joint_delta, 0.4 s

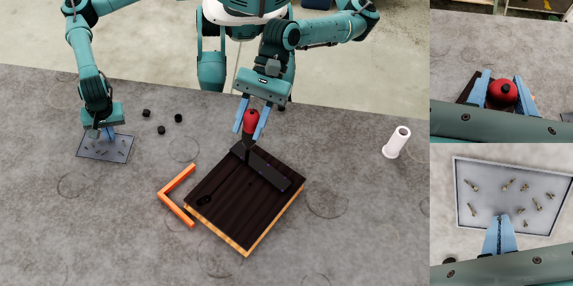R joints 50 74 -49 92 -101 92 9, 432 -467 776, 0 0 -100, 10 -100 0, 2. L joints 98 -2 -68 58 -122 65 31, 655 -117 1079, 70 -40 -59, -49 -87 0, 34. Torso joints 260. Base. Camera 1158 -234 1830, -54 5 -84, 9 100 0

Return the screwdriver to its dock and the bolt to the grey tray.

R499500500500500499500508 L501500500500500501500477
